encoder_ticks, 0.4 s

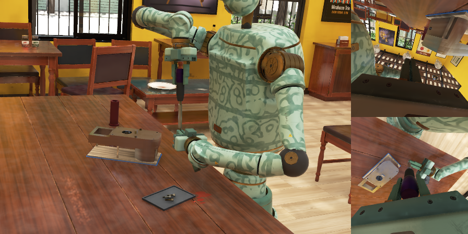R joints 116 30 -85 133 134 -92 98, 311 -38 1072, 3 23 -97, -56 81 17, 35. L joints 18 40 -47 111 140 -54 -80, 314 10 890, -9 -100 0, 100 -9 0, 4. Torso joints 299. Base. Camera 1017 1432 1423, -41 -87 -29, -91 41 8
3373,2386,1083,3558,3570,996,3164,35,2247,2498,1514,3316,3638,1439,1140,4,299,0,0,2048

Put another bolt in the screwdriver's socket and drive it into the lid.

3361,2322,1102,3511,3606,926,2996,25,2247,2498,1516,3319,3640,1439,1140,0,298,0,0,2048
